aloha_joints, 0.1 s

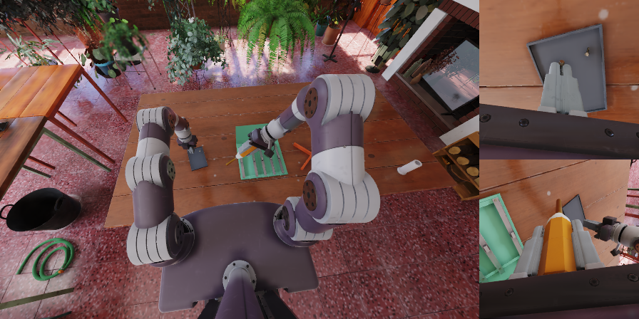R joints 6 4 43 103 57 50 -52, 380 -75 1009, 2 64 -77, 0 77 64, 33. L joints 2 67 8 70 0 35 166, 553 210 803, 0 0 -100, -21 -98 0, 2. Torso joints 736. Base. Camera 10 -8 1595, 49 -6 -87, -12 -99 0
[0.043, 1.166, 0.141, 1.223, -0.001, 0.611, 2.891, 0.02, 0.097, 0.071, 0.757, 1.801, 1.001, 0.868, -0.899, 0.35, 0.736, 0.000, 0.000, 0.000]

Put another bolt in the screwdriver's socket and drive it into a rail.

[0.039, 1.129, 0.158, 1.266, 0.015, 0.586, 2.829, 0.00, 0.099, 0.069, 0.756, 1.802, 1.001, 0.870, -0.900, 0.00, 0.736, 0.000, 0.000, 0.000]
